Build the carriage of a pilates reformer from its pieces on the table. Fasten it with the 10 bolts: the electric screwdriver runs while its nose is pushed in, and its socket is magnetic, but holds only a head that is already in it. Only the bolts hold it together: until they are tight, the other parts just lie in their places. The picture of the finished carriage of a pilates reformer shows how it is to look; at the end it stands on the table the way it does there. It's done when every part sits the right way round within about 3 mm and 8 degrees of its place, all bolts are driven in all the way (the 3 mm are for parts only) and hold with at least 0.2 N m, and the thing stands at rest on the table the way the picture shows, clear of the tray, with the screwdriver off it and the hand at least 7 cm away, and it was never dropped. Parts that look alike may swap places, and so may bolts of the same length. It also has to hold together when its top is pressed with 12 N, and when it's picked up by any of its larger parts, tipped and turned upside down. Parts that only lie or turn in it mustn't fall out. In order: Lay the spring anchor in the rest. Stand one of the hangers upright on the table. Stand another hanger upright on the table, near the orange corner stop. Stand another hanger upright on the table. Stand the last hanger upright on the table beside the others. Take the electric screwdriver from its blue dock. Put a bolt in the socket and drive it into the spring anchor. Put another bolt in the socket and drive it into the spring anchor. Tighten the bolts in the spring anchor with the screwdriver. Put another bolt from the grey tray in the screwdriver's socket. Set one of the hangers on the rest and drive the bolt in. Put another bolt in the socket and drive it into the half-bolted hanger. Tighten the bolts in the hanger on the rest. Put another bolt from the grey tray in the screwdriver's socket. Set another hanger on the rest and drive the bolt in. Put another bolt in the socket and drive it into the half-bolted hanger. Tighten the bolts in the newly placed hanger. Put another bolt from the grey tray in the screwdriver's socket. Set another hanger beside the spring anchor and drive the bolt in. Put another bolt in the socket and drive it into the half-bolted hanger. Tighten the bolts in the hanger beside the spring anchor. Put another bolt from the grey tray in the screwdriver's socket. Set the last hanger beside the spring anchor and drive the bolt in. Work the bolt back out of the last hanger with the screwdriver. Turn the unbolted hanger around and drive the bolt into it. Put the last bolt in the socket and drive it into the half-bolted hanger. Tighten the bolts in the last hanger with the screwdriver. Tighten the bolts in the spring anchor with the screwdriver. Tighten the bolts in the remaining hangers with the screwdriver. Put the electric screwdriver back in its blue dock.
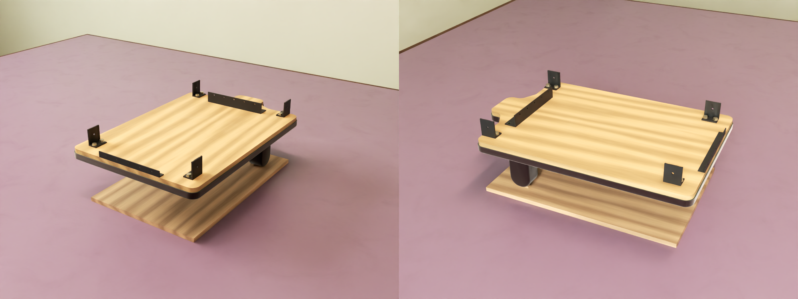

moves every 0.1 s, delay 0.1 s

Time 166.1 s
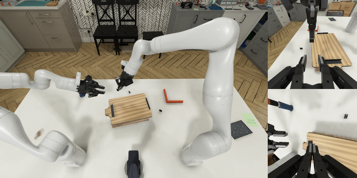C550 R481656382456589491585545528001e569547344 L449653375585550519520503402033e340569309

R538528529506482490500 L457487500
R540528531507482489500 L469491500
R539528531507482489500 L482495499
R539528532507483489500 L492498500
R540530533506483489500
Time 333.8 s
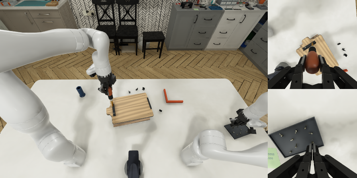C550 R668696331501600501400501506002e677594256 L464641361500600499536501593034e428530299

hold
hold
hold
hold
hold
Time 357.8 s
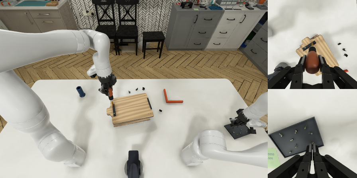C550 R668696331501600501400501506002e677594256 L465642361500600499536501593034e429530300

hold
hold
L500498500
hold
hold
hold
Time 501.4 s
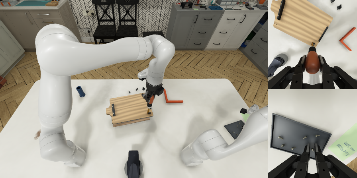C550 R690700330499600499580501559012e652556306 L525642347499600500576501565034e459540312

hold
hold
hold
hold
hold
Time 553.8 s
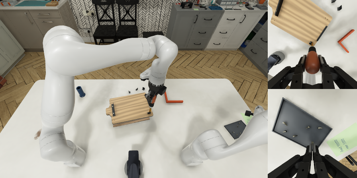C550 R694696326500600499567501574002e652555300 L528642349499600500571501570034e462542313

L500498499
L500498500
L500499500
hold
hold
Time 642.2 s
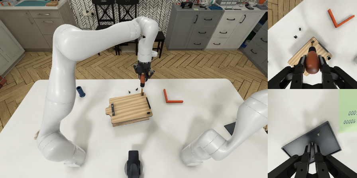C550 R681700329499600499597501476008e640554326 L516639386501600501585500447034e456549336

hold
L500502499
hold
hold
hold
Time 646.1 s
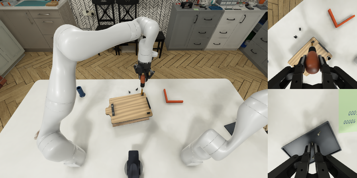C550 R681700329499600499597501476008e640554326 L516640386500600501585501447034e456549336

R500501500500500500495 L500501500
L500499500
L500498500
hold
hold
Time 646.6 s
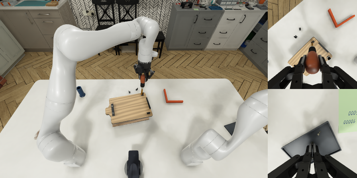C550 R682700329499600499597500476002e640554326 L516639386500600501585501447034e456549336

L500499500
R500500500
R500495499 L499499501
R500491500
R501488501 L500499501
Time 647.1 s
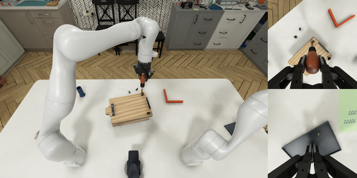C550 R681700329499600499597501476002e640554326 L516640386500600501585501447034e456549336

R501491501 L502500501
R501494500
L502500500
hold
L500499499
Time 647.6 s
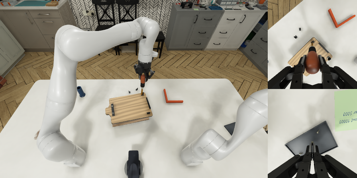C550 R682696329499600499597500476002e637551325 L516640386500600501585501447034e456550336

L498501499
hold
hold
hold
hold
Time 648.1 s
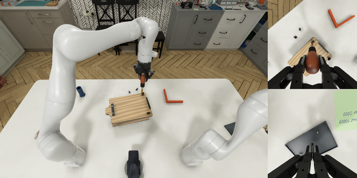C550 R682696329499600499597500476002e637551325 L516640386500600501585500447034e456549336

hold
L500499500
hold
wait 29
L501500499
hold
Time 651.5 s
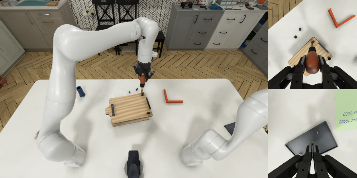C550 R682696329499600499597501476002e637551325 L516640386500600501585501447034e456549336

L501500498
L500500498
L500500499
L501500501
L500500502
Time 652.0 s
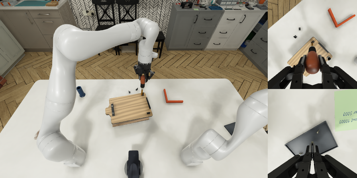C550 R682696329499600499597501476002e637551325 L516641385500600501585501447034e456549335

L499500502
hold
L499500499
hold
L501500499
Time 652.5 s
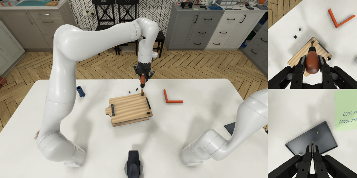C550 R682696329499600499597501476002e637551325 L516641386500600501585500447034e456549336

hold
L501500501
hold
L498500501
L498500500
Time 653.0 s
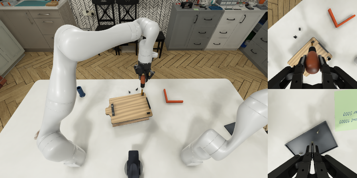C550 R682696329499600499597501476002e637551325 L516641386500600501585501447034e456549336

L499500499
L501500499
hold
L501501500
hold
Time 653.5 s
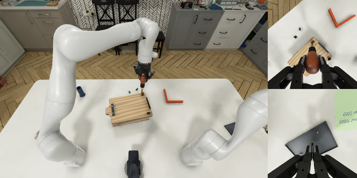C550 R682696329499600499597501476002e637551325 L516641386500600501585501447034e456549335

hold
hold
hold
hold
hold
hold
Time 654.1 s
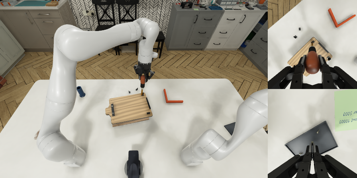C550 R682696329499600499597501476002e637551325 L516641386500600501585501447034e456549336

hold
hold
hold
hold
hold
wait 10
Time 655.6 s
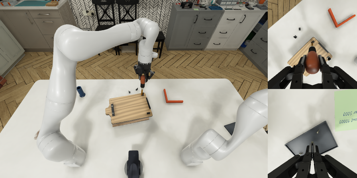C550 R682696329499600499597501476002e637551325 L516641386500600501585501447034e456549336

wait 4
L500498500
hold
L500498500
hold
L500499499
L500499498
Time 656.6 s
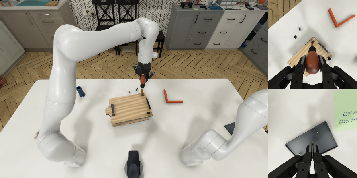C550 R682696329499600499597501476002e637551325 L516641386500600501585501447034e456549336

L500499499
L501500501
L500500502
L498500502
L498500500
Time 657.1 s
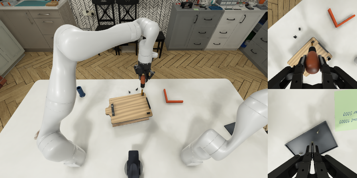C550 R682696329499600499597501476002e637551325 L516641386500600501585500447034e456549336

L499500499
L501500498
L502500499
L501500501
L500500502
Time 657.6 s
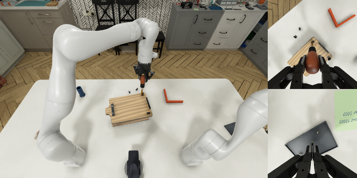C550 R682696329499600499597501476002e637551325 L516641386500600501585501447034e456549335

L499500502
L498500500
L499500499
hold
hold
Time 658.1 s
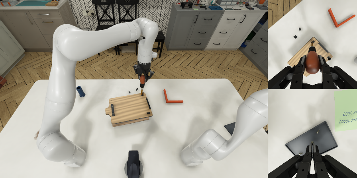C550 R682696329499600499597501476002e637551325 L516641386500600501585500447034e456549335

hold
L500501500
hold
hold
hold
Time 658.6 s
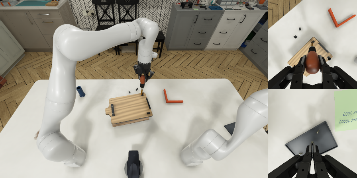C550 R682696329499600499597501476002e637551325 L516641386500600501585501447034e456549335

hold
hold
hold
hold
hold
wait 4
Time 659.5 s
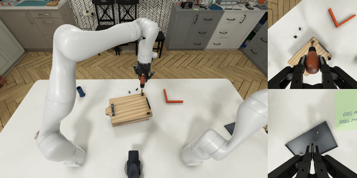C550 R682696329499600499597501476002e637551325 L516641386500600501585501447034e456549336

hold
hold
hold
hold
hold
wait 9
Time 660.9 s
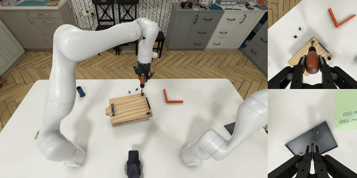C550 R682696329499600499597501476002e637551325 L516641386500600501585500447034e456549336

hold
L501502500
L501503500
L501504500
L500504500
L500504500
L500505499
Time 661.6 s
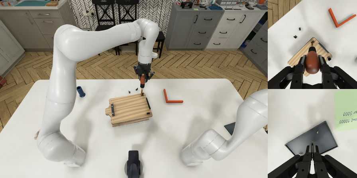C550 R682696329499600499597501476002e637551325 L516641386500600501585501447034e456549336

L500505499
L500506499
hold
L500506500
hold
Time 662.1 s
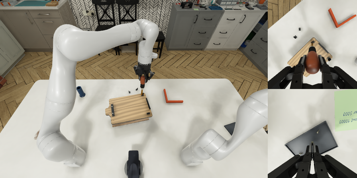C550 R682696329499600499597501476002e637551325 L516642386500600502585501447034e456549335

L499507500
hold
L499507499
hold
L499505499
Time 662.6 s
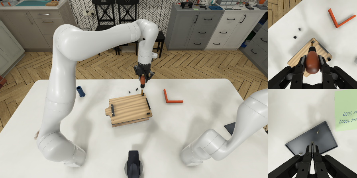C550 R682696329499600499597501476002e637551325 L516642386501600502585500447034e456549336

L499502500
L499498500
L500498500
hold
hold
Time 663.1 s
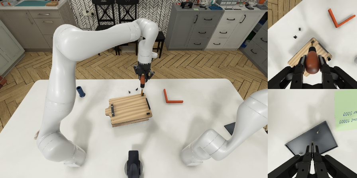C550 R682696329499600499597501476002e637551325 L516641386500600501585500447034e456549335

hold
hold
hold
hold
hold
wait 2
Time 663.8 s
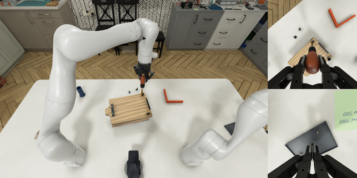C550 R682696329499600499597501476002e637551325 L516641386500600501585501447034e456549335

hold
hold
hold
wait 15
L500498500
L499493499
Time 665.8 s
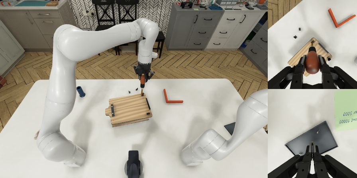C550 R682696329499600499597501476002e637551325 L516641386500600501585501447034e456549335

L499488499
L500484499
L502484499
L501487499
L500488499
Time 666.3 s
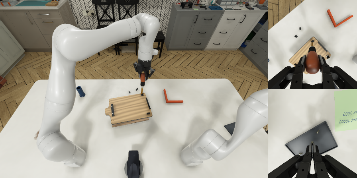C550 R682696329499600499597500476002e637551325 L516635385500600501585500447034e456548335

L500492500
hold
hold
hold
hold
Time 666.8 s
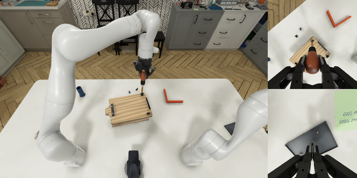C550 R682696329499600499597501476002e637551325 L516633385500600501585501447034e456548334

hold
hold
hold
hold
hold
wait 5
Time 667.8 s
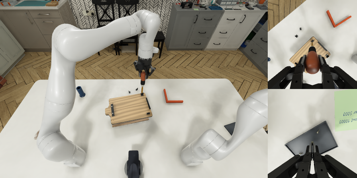C550 R682696329499600499597501476002e637551325 L516633385500600501585501447034e456548334

hold
hold
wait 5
L500501500
L500506500
L500510500
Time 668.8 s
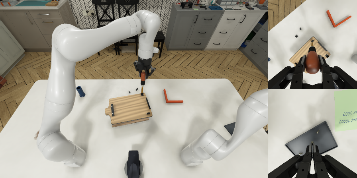C550 R682696329499600499597501476002e637551325 L516633385500600501585500447034e456548334

L500511500
L499509500
L499507501
L500504502
L500503501
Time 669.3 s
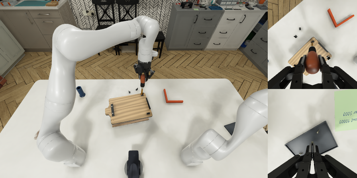C550 R682696329499600499597501476002e637551325 L516639385500600501585501447034e456548335

hold
L500500500
L500499501
L499500501
hold
